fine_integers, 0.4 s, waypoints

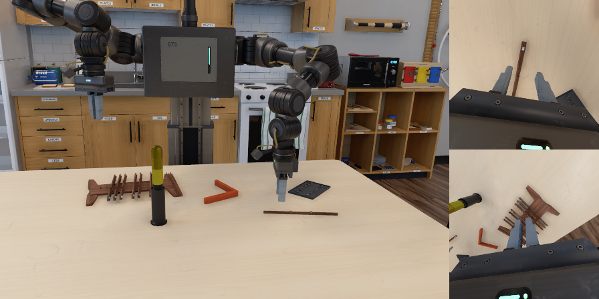R 474 -271 287, 1 0 -100, -43 -90 -1, 8. L 556 291 60, 0 0 -100, -99 10 0, 46. Base. Camera 1627 39 503, -96 7 -27, 6 100 2
47430,-27125,28666,-30583,6898,-124,841,55629,29121,5991,21062,-23287,-55,4640,0,0,0

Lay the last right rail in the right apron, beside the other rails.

47407,-27120,28673,-30583,6896,-117,921,56591,29879,4636,21291,-23131,64,4640,1,0,0
